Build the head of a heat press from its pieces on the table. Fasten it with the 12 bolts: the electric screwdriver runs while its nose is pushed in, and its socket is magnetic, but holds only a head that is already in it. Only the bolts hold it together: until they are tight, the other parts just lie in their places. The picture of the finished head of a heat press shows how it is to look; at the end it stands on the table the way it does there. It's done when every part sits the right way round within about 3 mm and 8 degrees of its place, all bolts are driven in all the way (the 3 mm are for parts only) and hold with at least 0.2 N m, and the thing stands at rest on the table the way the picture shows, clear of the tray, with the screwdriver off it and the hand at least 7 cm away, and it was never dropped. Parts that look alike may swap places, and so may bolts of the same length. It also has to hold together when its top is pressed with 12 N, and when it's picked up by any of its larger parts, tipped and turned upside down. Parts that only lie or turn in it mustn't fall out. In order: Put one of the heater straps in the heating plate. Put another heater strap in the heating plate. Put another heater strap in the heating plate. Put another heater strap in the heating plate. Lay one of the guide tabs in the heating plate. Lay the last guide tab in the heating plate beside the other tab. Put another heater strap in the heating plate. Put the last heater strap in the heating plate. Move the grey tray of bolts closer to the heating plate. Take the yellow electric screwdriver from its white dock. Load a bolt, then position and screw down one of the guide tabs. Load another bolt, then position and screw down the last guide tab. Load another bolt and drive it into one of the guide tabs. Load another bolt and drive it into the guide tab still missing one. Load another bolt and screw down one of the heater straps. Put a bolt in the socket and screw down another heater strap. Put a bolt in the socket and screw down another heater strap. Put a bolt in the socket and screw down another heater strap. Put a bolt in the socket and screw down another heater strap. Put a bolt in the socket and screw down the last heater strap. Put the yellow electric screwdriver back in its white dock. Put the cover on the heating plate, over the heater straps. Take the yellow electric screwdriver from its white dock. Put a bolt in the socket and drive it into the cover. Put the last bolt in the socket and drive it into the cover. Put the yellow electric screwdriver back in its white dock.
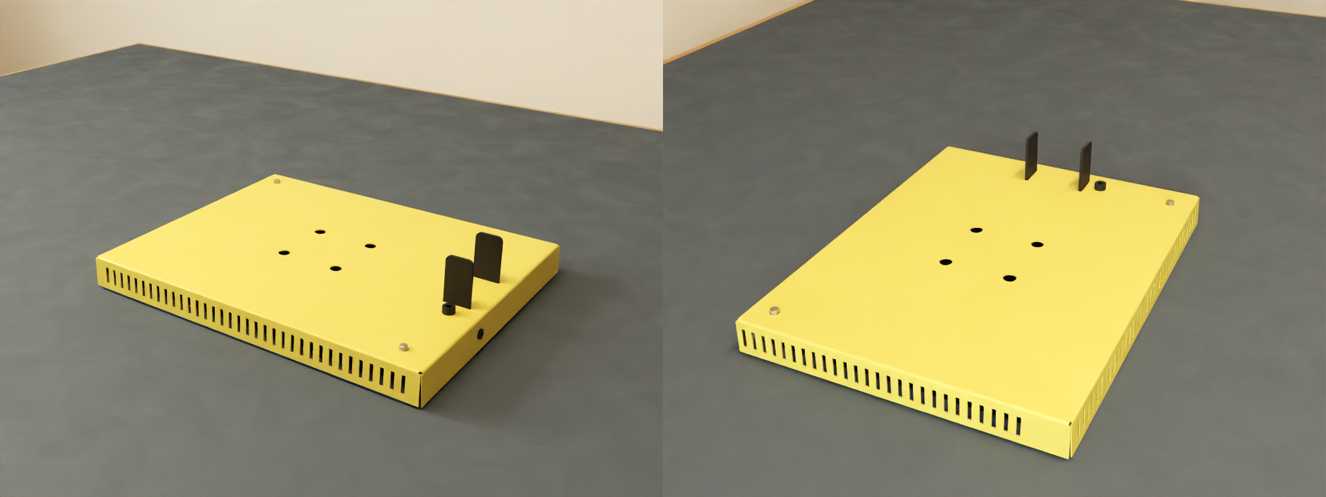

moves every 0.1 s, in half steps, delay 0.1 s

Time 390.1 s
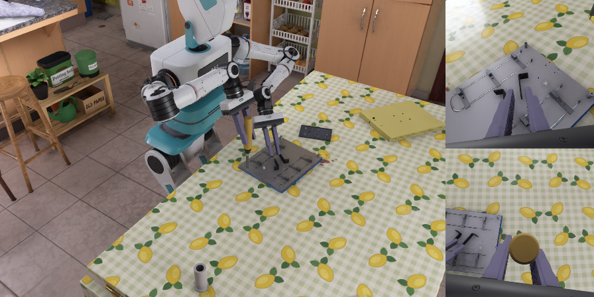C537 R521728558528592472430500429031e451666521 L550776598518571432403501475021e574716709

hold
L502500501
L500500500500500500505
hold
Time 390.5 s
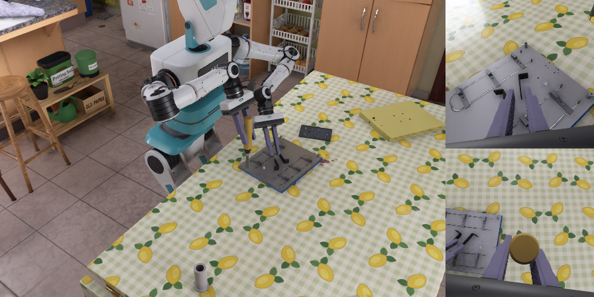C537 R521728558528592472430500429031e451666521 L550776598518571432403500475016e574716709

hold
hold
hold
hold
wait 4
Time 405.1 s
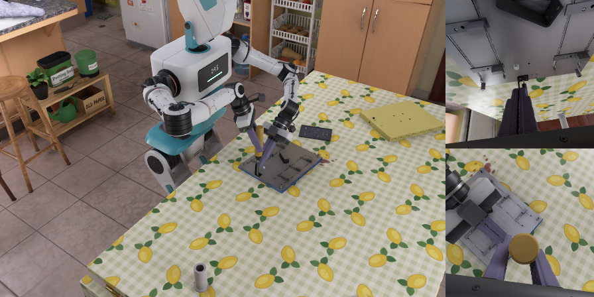C537 R533749576539592493482500402031e461679520 L531775580450570448572499431001e572728690

hold
R499504502
hold
hold
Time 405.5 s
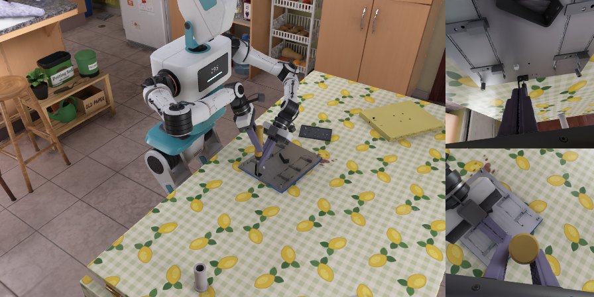C537 R533750576539592493482500402031e462679520 L531775580451570448572499431001e572728690

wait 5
R499500502
R499496502
R499496502
hold
R500500500
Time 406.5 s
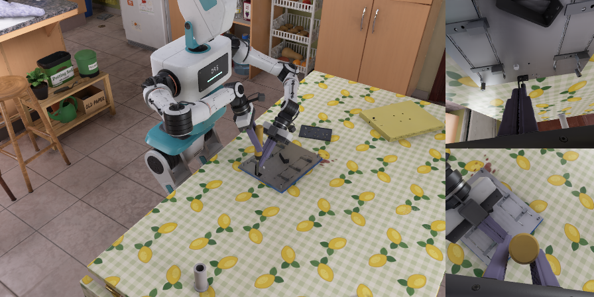C537 R533749576539592493482500402031e462679520 L531775580450570448572499431001e572728690

R500502500
hold
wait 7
R500498500
R500496500
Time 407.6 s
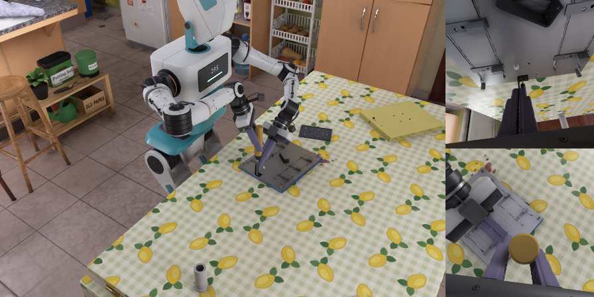C537 R533749576539592493483500402031e462679520 L531775580450570448572499431001e572728690

R500494500
R503494499
R503498499
R503504499
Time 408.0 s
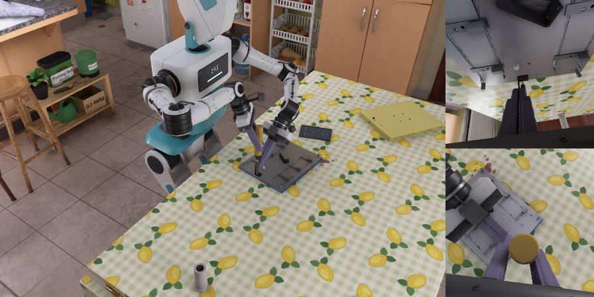C537 R533749576539592493482500402031e462679520 L531775580450570448572499431001e572728690

hold
hold
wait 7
R499496502
R499494502
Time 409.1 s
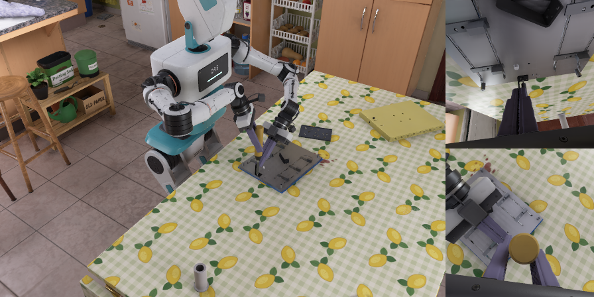C537 R533750576539592493482500402031e462679520 L531775580450570448572499431001e572728690

R500494500
R501494498
hold
hold
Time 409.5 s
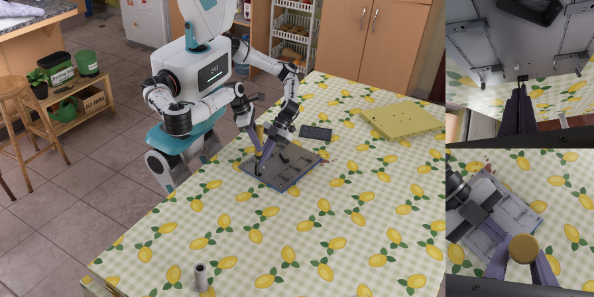C537 R533749576539592493483500402031e462679520 L531775580450570448572499431001e572728690

R500498500
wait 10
R500500500
R498502499
R498506499
R500506500
hold
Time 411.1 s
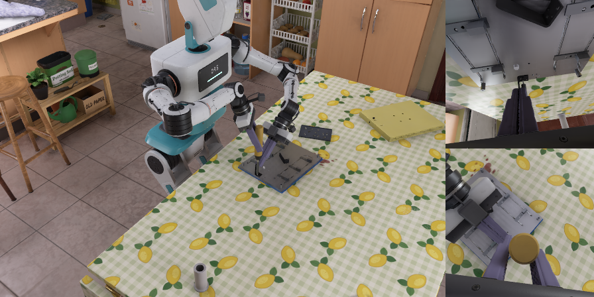C537 R533750576539592493483500402031e461679520 L531775580450570448572499431001e572728690

hold
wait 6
R500502500
R500504500
R500504500
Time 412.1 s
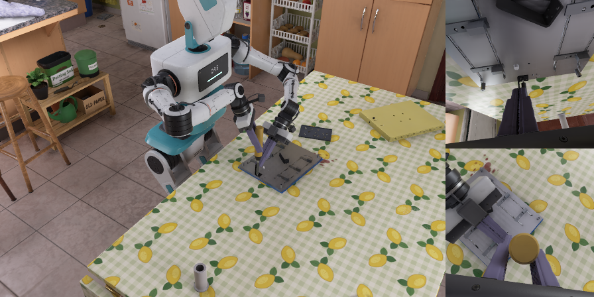C537 R533750576539592493483500402031e462679520 L531775580450570448572499431001e572728690

hold
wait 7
R500502500
R498506499
R498510499
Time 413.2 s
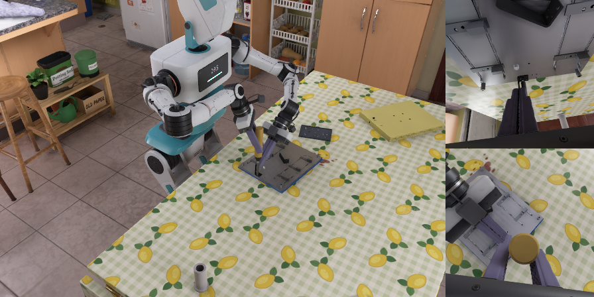C537 R533751576539592493483500402031e462680520 L531775580450570448572499431001e572728690

R498514499
hold
R501512498
hold
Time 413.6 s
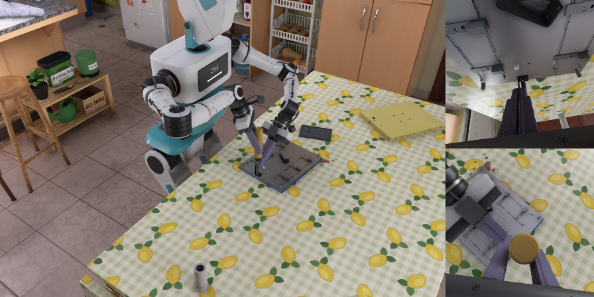C537 R533752576540591493483500402031e462680520 L531775580451570448572499431001e572728690

R500512500
hold
R501510498
hold
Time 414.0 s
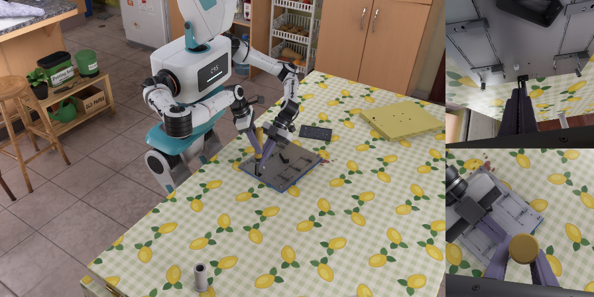C537 R533752576540592493483500402031e462681520 L531775580451570448572499431001e572728690

R501510498
R498510499
hold
R498510499
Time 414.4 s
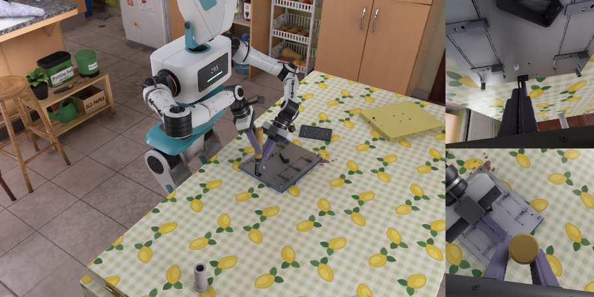C537 R533752576540592493483500402031e462681520 L531775580451570448572499431001e572728690

hold
R498512499
hold
R499512497
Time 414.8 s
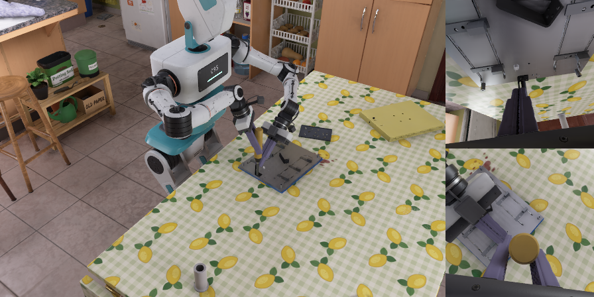C537 R533752576540591493483500402031e462681520 L531775580451570448572499431001e572728690

hold
R501512498
hold
hold
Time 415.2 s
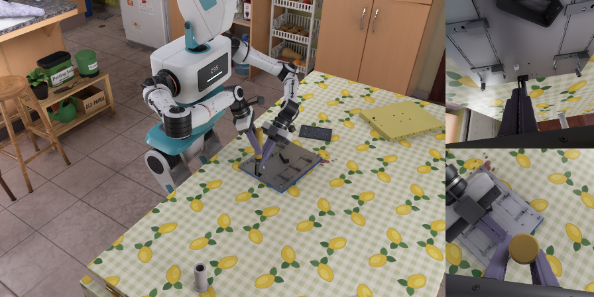C537 R533752576540592493483500402031e462681520 L531775580451570448572499431001e572728690

R498512499
hold
R500512500
hold
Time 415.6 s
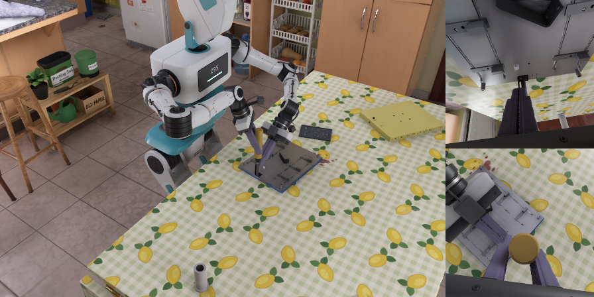C537 R533753576540591493483500402031e462681520 L531775580451570448572499431001e572728690

hold
hold
hold
hold
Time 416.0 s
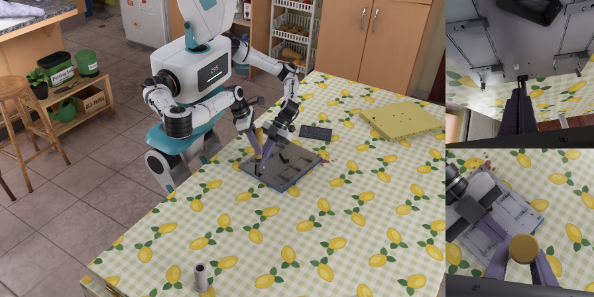C537 R533753576540592493484500401031e462681520 L531775580451570448572499431001e572728690

hold
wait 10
L502504501500500500514
L502504501500500500513
hold
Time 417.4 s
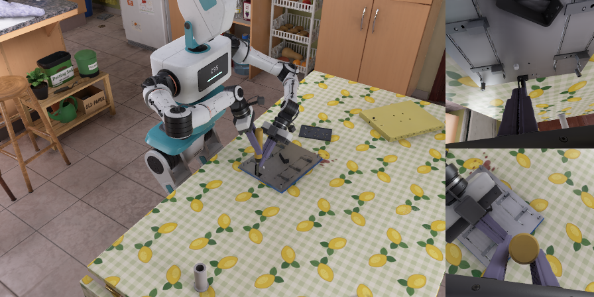C537 R533753576540592493483500402031e462681520 L531775580451570448572499431001e572728690

hold
hold
hold
R498500499 L505490504
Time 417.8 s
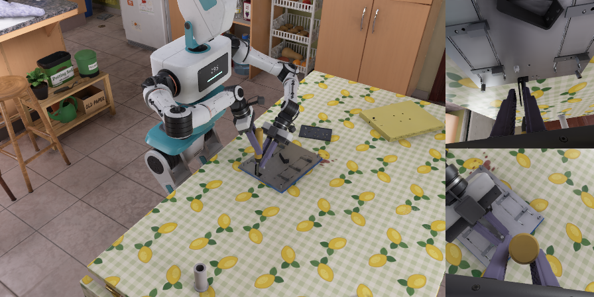C537 R533753576539592493483500402031e462681520 L532776580451570448572500431014e572728690

R499478497 L513478515
R499448497 L530470531500502496500
R499416497e485452504 L546466549496508485500
R509410509 L560474562493518471503
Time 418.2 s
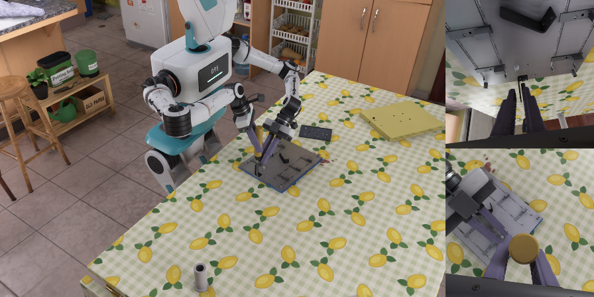C537 R533747576539592494483500402031e461678520 L535772584451571448572498430014e573725694

R527424527 L568492568494526460500
R546440544 L576506571494530454500
R558448556 L583510574495534452495
R554458557 L584512577498536451494
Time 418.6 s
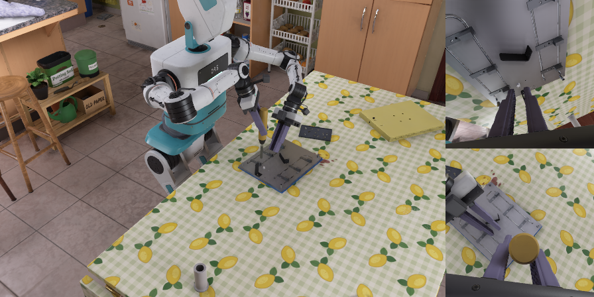C537 R538731581539592493483500402031e466669525 L550769598464580452555476420017e574718706

R540472542e540478538 L581510573500536452500
R523484523 L578510570503536453500e493468545
R509492509 L578512570505538454500
L578512570507538455500
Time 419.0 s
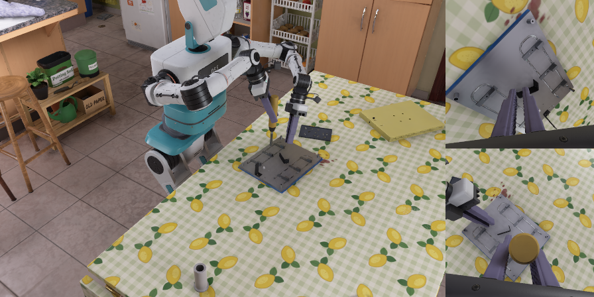C537 R547724590539592493482500402031e476664534 L568771614483589458519461410011e573712717

L578510572511538457500
L577510574514540458500
L575512573516540459500
L572510574518540460503
